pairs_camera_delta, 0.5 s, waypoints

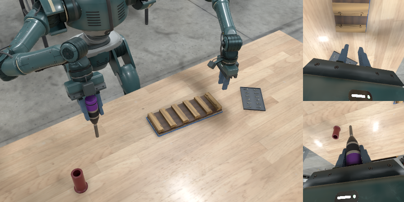R -181 39 936, 19 89 41, 86 -35 37, 36. L 312 -74 1300, -1 72 69, -25 -67 70, 30. Base. Camera 949, 1 -72 -70

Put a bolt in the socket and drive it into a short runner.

R: position x=+82 y=-109 z=+92 rotation rx=-0.3 ry=-12.1 rz=-12.2 grip=-36 | L: position x=-1 y=+0 z=+0 rotation rx=+0.0 ry=+0.3 rz=+0.1 | base forward=+0 left=+0 turn_left=+0.0
